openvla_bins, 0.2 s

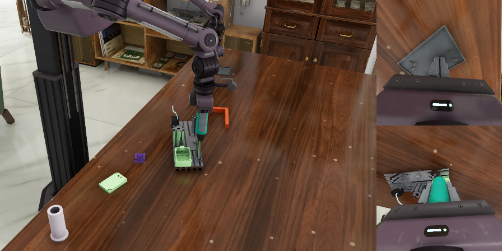R 44 -5 1309, -4 84 53, 9 54 -84, 36. L 123 -304 2060, -5 84 54, -62 -45 65, 2. Base. Camera 873, 4 -84 -54

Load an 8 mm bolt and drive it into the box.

128 128 128 128 128 128 61 128 128 128 128 128 128 0 128 128 128
